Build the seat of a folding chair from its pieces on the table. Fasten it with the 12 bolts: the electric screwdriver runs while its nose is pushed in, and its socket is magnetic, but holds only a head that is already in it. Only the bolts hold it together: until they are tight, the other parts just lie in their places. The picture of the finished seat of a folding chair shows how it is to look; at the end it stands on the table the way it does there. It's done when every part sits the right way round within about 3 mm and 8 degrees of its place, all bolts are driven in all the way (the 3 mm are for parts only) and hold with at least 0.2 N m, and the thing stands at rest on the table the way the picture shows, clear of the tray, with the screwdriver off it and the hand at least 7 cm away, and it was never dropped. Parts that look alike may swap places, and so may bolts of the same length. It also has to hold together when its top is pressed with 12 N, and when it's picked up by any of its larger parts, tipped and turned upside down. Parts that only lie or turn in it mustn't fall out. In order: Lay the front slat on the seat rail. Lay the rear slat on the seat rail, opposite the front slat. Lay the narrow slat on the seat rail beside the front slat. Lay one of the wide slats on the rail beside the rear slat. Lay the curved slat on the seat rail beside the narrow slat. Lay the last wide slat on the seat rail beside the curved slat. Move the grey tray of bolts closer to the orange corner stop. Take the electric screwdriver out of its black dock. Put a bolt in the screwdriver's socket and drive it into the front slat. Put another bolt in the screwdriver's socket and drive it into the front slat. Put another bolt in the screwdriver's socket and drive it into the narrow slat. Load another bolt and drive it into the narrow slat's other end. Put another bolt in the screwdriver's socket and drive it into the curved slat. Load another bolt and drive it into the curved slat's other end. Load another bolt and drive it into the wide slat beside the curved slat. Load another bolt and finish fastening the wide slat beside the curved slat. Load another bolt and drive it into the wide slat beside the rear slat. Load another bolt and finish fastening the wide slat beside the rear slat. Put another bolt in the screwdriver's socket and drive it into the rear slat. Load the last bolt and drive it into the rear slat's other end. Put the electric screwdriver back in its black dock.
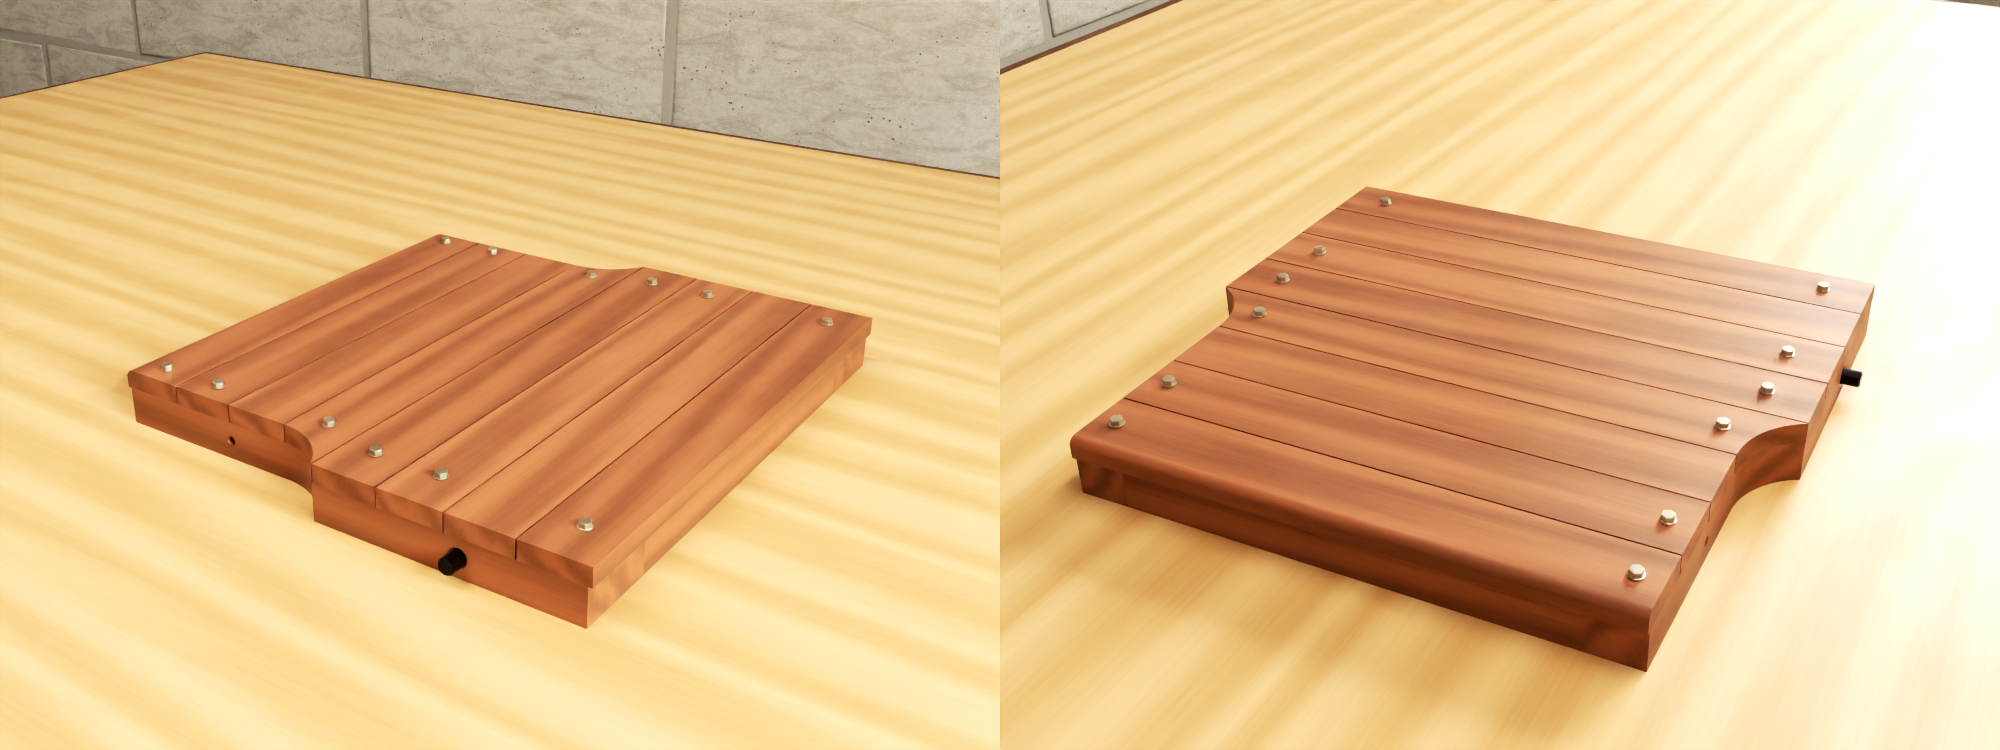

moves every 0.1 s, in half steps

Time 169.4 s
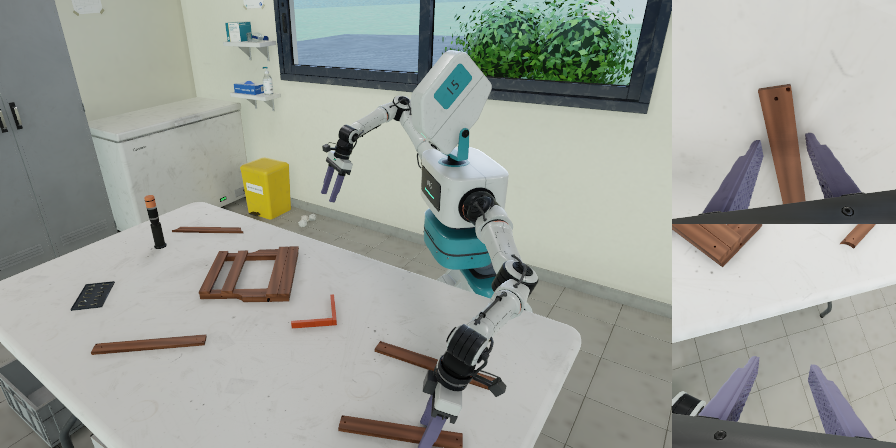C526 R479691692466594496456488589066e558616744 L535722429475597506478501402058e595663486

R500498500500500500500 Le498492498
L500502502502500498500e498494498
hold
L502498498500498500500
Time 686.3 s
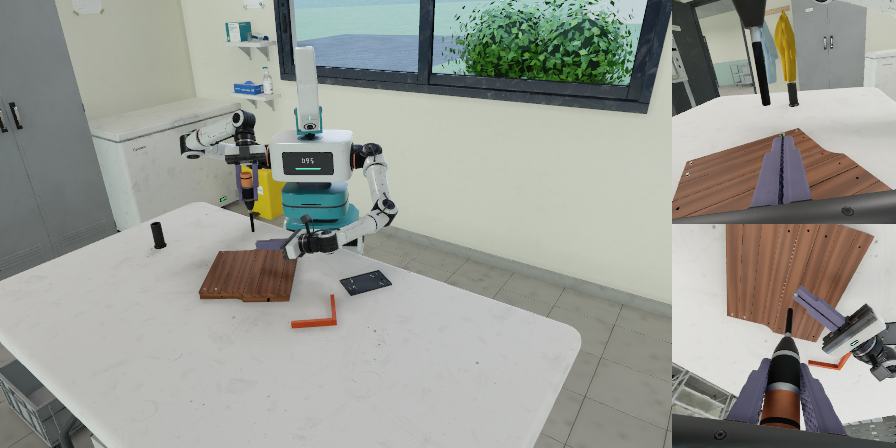C526 R420653602506584445599500511036e358627675 L420697608408516536537499593002e530686641

R511528511 L500494498503504512500
R504524504
R500514502
hold
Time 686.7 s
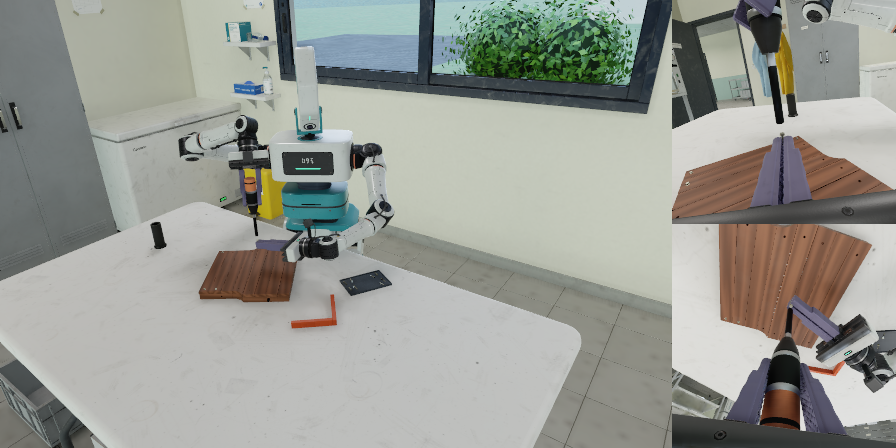C526 R422658604507584445599500513036e357629675 L420696608408511538538499592002e528688642

hold
hold
R502498500500498500500
hold
hold
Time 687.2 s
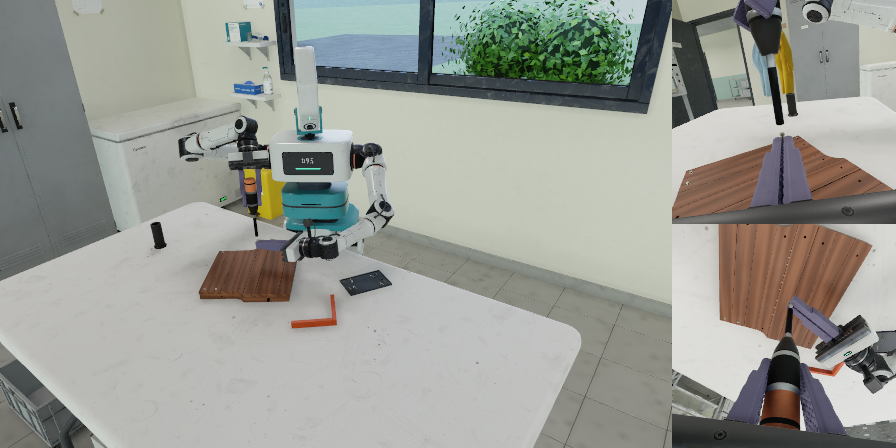C526 R422659604507584446599500513036e356629675 L420696608408511538538499592002e528688642

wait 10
R500500502
R500504502
R500506502
R500510502
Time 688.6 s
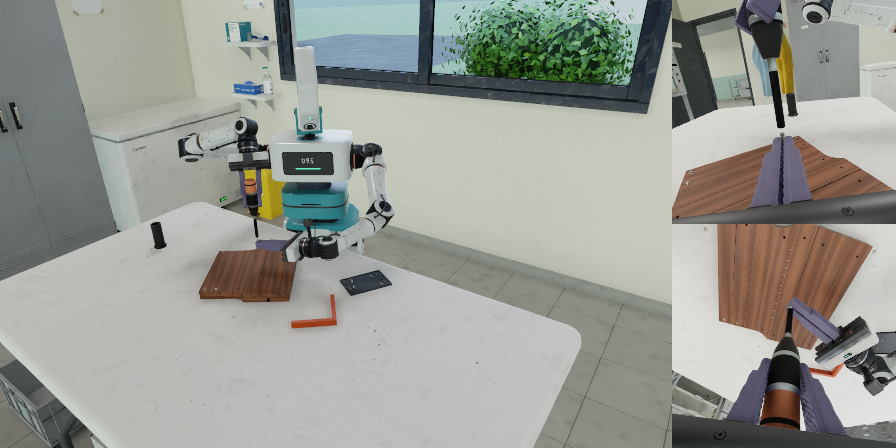C526 R422660604507584446599500513036e356630675 L420696608408511538538499592002e528688642

R500514500
R498514500
R498512500
R500512502
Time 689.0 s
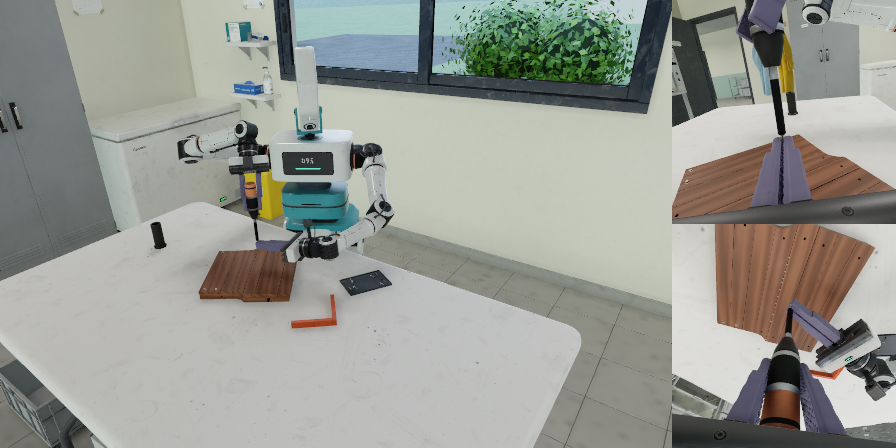C526 R422663604508583445599500514036e355631675 L420697608408512538538499592002e528688642

R500514502 L500494500
R500514502
R500512502
R500510500
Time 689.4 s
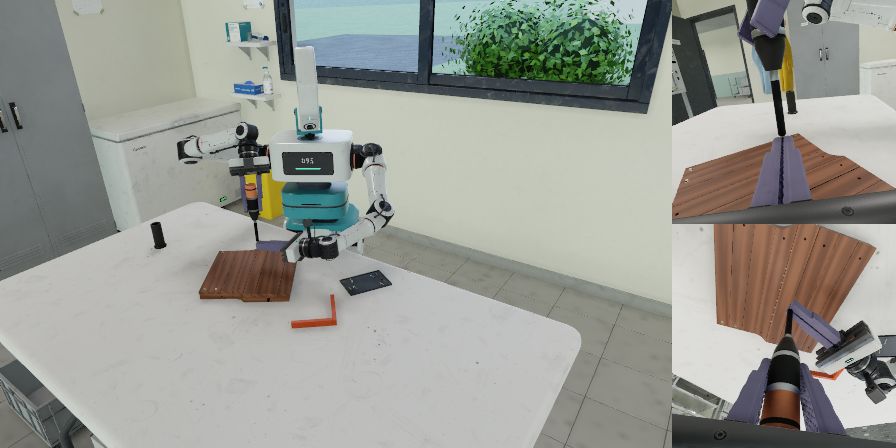C526 R422664604507583445599500514036e355632676 L420697608408512538538499592002e528687642

hold
R500504500
R500500500
R502500500
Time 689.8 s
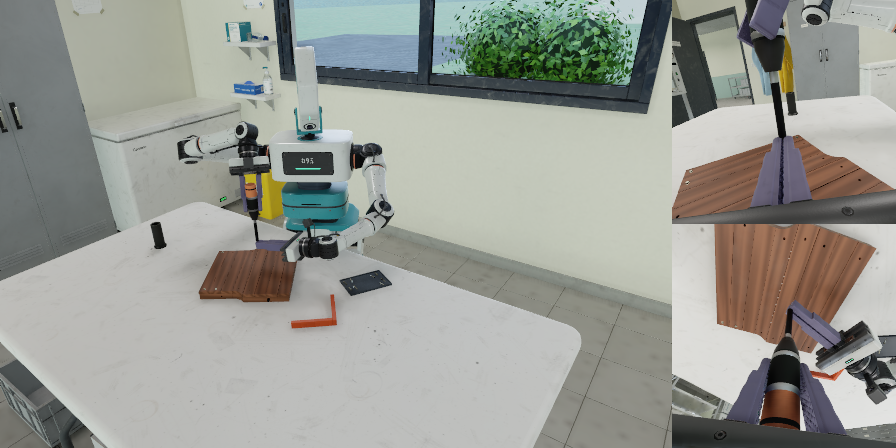C526 R422663604507583445599500514036e355632675 L420696608408512538538499592002e528687642

R502500500
hold
hold
hold
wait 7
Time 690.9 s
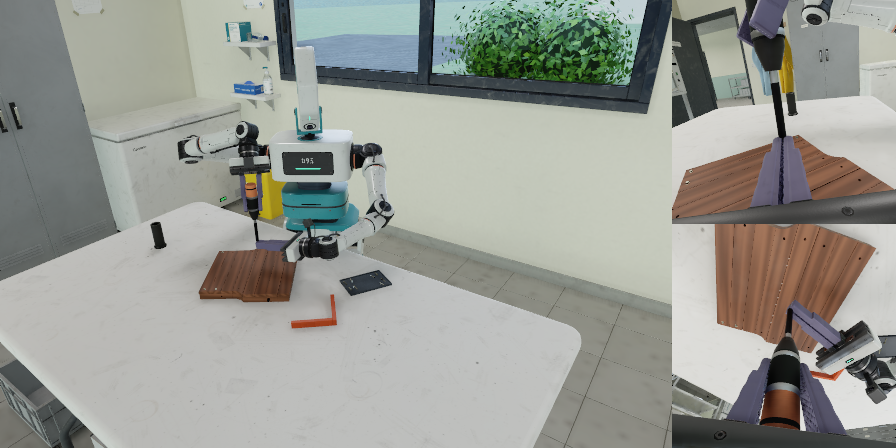C526 R422663604507584445599501513036e355631675 L420696608408511538538499592002e528687642

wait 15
L500498500500500502514
L500498500500500502512
hold
hold
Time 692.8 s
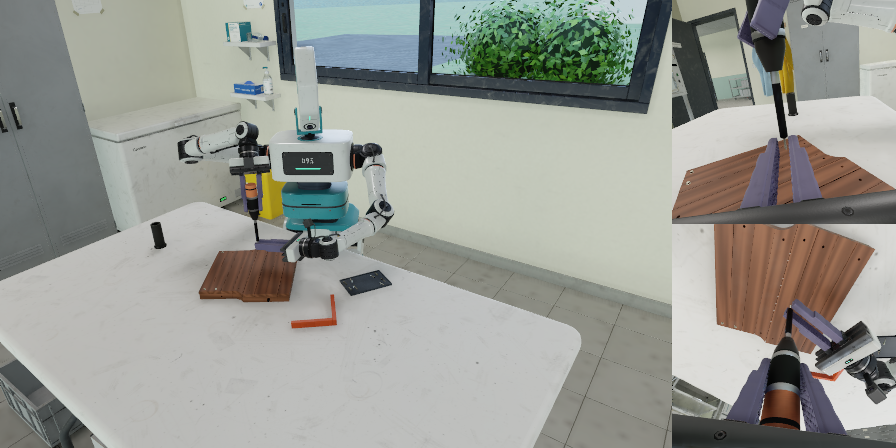C526 R422663604507584446599500513036e355631675 L420696608408511538538500592014e528688642

hold
L508502498
L518502493
L537500486502500496500
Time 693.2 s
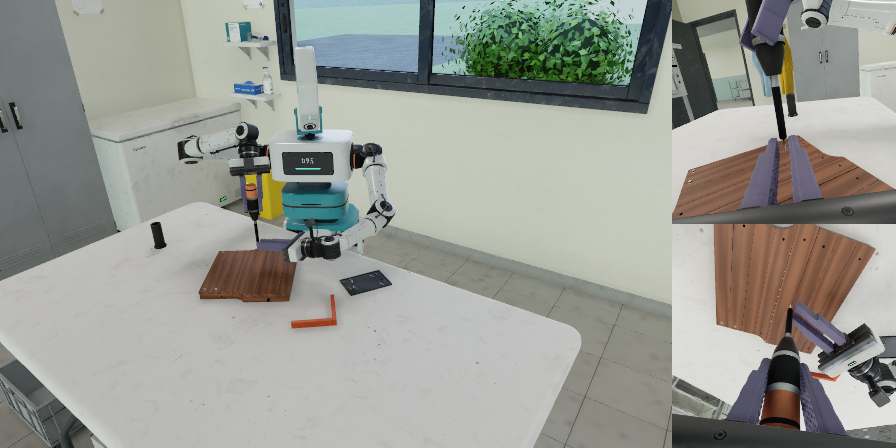C526 R422664604507584446599500514036e355632675 L423696607408511538538499592014e529687642

L551498481504500492496
R494498506500506500500 L557500481511498485500
R483500513502512500500 L553506483517496475500
R469506522502522500500 L549510487524492465506
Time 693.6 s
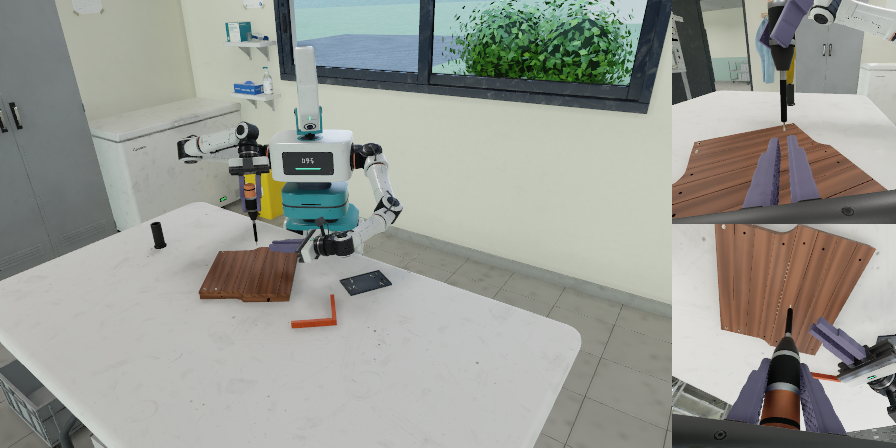C526 R419664606504584446600500507036e355631676 L435696603410520537535485592010e535684641

R452512534504532500500 L545512488528490459500
R438516545504542500500 L545512488528486455500
R427518552504550500500 L547512490528484455500
R423518554502554500500 L547512490528482457500
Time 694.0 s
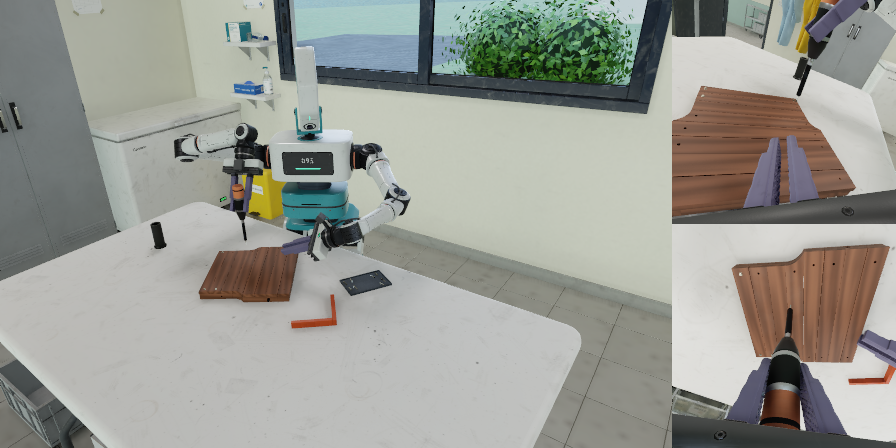C526 R405668616486585449597500474036e350631680 L445699601416541535515456589010e542675640

R423518554500554502500e480496531 L545514490528480457500
R433522549498548502500e482488533 L545512488526478457500e520452495
R446526539498540502500e484488529 L547510488524476457500
R462528528498528502500 L549508487522472457500
